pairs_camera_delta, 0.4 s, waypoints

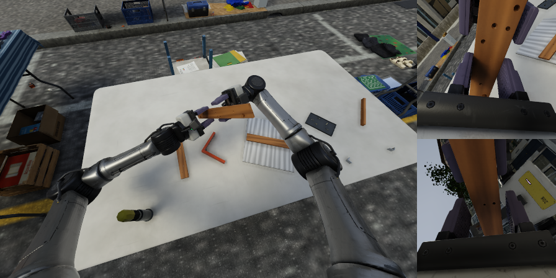R 41 -97 478, -75 56 -35, 44 82 38, 53. L -7 -89 517, 76 -55 35, 43 83 36, 38. Base. Head 0 62. Camera 675, 0 -47 -88

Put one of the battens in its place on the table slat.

R: position x=-5 y=+3 z=-2 rotation rx=+0.0 ry=-0.1 rz=+0.1 | L: position x=+0 y=+0 z=+0 grip=-38 | base forward=+0 left=+0 turn_left=+0.0
